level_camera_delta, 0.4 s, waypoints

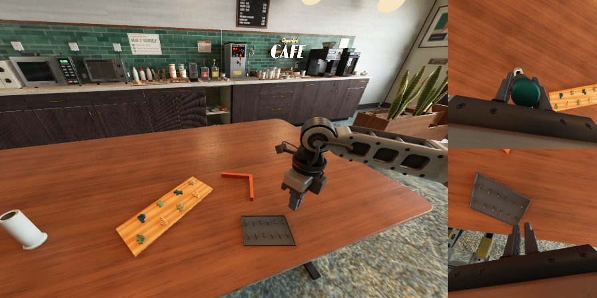R 195 348 294, 1 100 0, 77 0 64, 9. L -546 143 256, -18 94 29, 86 0 51, 33. Base. Head -10 31. Camera 460, 0 51 86, 100 0 0

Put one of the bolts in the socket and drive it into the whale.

R456544501500572501501 L500499500500500500490 B500500500
